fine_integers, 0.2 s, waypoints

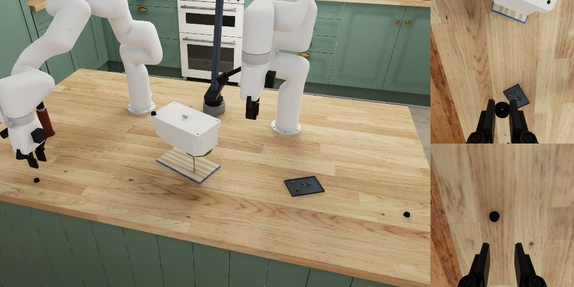R 610 -445 95, -1 0 -100, -100 5 1, 30. L 467 242 302, 1 0 -100, -100 7 -1, 17. Camera 1362 370 815, -79 -21 -58, -26 97 0
60963,-44513,9454,21634,-22685,-63,2974,46678,24166,30150,-21388,22890,-43,1671

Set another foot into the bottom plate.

62301,-46537,6853,20364,-23936,-3,2974,43837,19683,30050,-22419,21989,28,1354
